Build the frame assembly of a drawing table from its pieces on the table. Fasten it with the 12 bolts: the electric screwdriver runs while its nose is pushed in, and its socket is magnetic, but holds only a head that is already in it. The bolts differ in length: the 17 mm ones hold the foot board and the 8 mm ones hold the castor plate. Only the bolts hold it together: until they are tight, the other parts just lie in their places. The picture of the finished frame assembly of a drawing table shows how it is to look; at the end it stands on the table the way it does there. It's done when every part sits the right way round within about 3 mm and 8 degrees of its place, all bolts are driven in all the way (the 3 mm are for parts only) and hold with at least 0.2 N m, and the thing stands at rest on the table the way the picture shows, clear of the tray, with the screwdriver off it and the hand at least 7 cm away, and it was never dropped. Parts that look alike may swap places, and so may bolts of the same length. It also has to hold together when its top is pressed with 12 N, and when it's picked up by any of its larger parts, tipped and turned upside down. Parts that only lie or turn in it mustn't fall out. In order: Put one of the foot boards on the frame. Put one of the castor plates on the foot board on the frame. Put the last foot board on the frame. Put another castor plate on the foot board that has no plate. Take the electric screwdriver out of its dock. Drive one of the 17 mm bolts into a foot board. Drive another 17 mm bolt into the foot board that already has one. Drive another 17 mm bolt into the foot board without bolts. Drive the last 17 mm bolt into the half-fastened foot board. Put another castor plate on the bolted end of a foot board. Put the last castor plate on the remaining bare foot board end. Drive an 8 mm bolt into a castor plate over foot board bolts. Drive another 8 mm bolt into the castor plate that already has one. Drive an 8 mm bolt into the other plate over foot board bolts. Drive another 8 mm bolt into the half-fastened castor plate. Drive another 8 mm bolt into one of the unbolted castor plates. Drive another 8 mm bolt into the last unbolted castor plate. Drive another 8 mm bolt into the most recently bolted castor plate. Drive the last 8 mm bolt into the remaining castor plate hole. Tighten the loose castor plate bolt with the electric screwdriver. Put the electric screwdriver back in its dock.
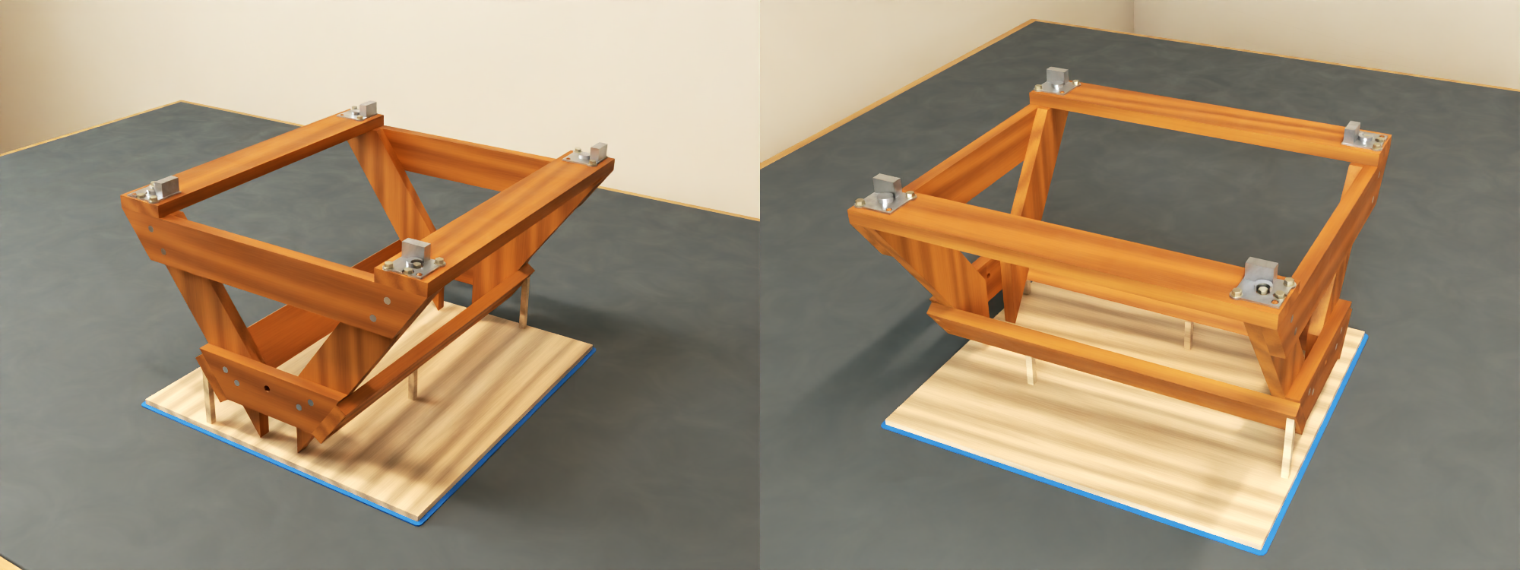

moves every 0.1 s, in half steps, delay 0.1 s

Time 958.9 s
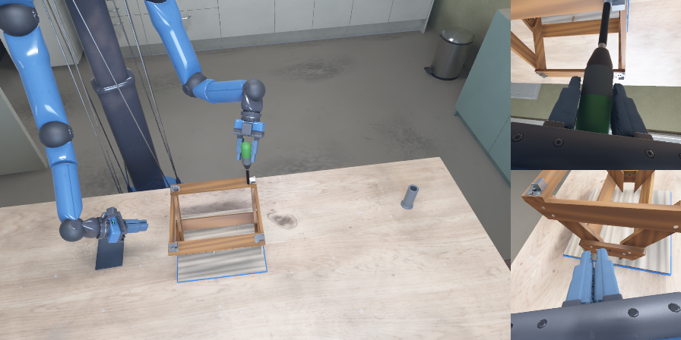C548 R402783447576551540547499412007e335719492 L488745483486576437597499477038e439728569

hold
hold
hold
hold
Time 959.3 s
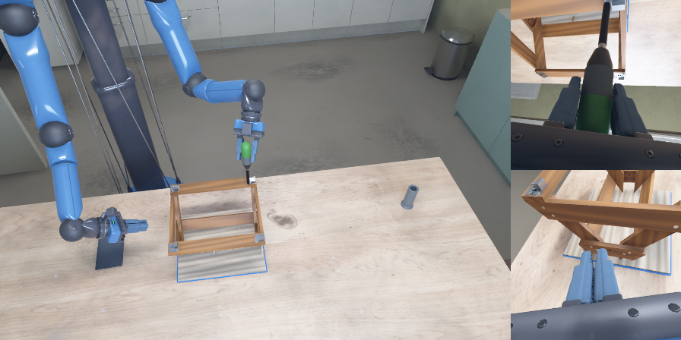C548 R402783447576551540547499412007e335719492 L488745483486576437597499477038e439728569

hold
hold
hold
hold
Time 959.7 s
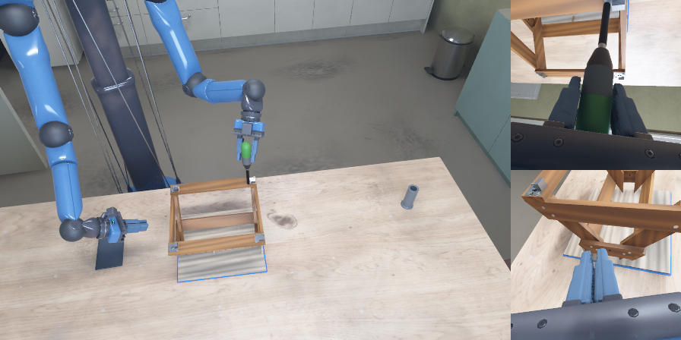C548 R402783447576551540547499412007e335719492 L488745483486576437597499477038e439728569

hold
hold
hold
hold
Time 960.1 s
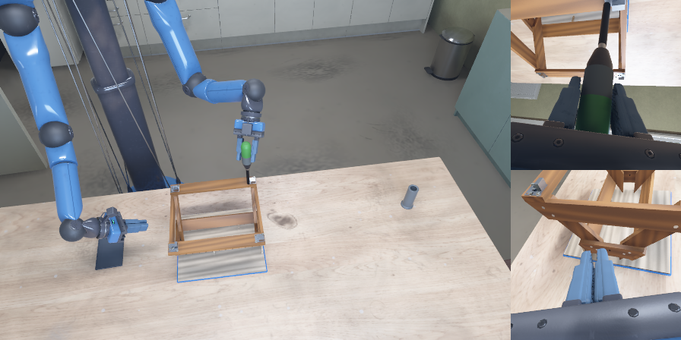C548 R402783447576551540547499412007e335719492 L488745483486576437597499477038e439728569

hold
hold
hold
hold
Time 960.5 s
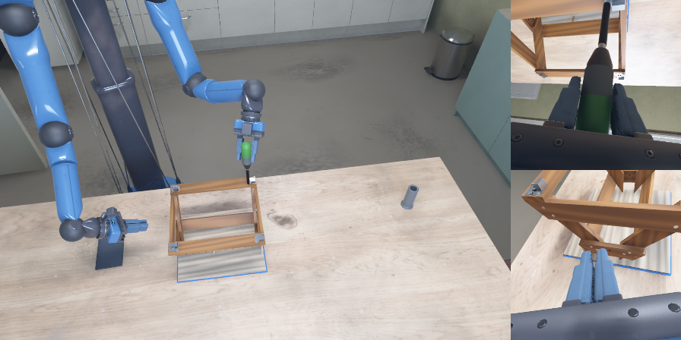C548 R402783447576551540547499412007e335719492 L488745483486576437597499477038e439728569

hold
hold
hold
hold
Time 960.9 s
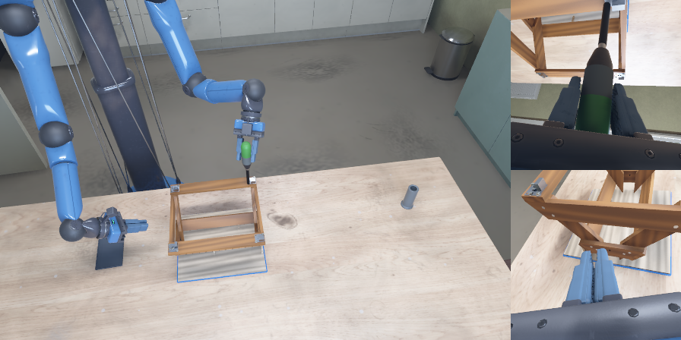C548 R402783447576551540547499412007e335719492 L488745483486576437597499477038e439728569

hold
hold
hold
hold
